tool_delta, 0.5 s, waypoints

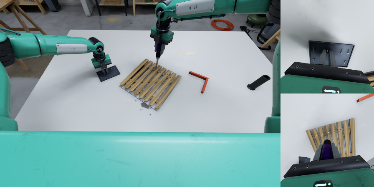R 111 427 553, 1 100 0, 76 -1 -65, 29. L -246 594 541, 0 100 0, 91 0 41, 10. Base. Camera 609, 0 86 52, 100 0 0

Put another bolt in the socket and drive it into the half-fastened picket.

R499500506500500500471 L500500499500501500490 B500500500
